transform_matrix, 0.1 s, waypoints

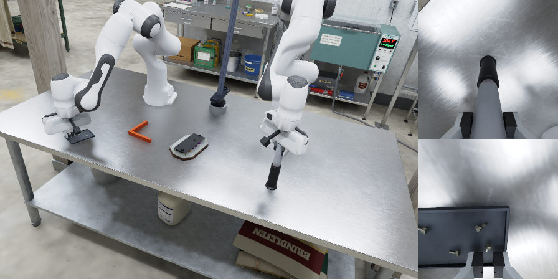R 604 -512 20, 1 -1 -100, 90 -44 1, 11. L 514 421 182, 0 0 -100, -57 -82 0, 32. Camera 1554 472 842, -80 -26 -54, -36 93 8
right matrix: 0.443 0.897 0.008 0.604 0.897 -0.443 -0.006 -0.512 -0.001 0.010 -1.000 0.020; gripper: 0.011
left matrix: 0.820 -0.572 -0.001 0.514 -0.572 -0.820 -0.002 0.421 0.001 0.002 -1.000 0.182; gripper: 0.032

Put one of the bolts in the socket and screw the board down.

right matrix: 0.443 0.896 0.009 0.603 0.897 -0.443 -0.005 -0.512 -0.001 0.010 -1.000 0.018
left matrix: 0.820 -0.573 0.003 0.514 -0.573 -0.820 0.000 0.421 0.002 -0.001 -1.000 0.182; gripper: 0.000
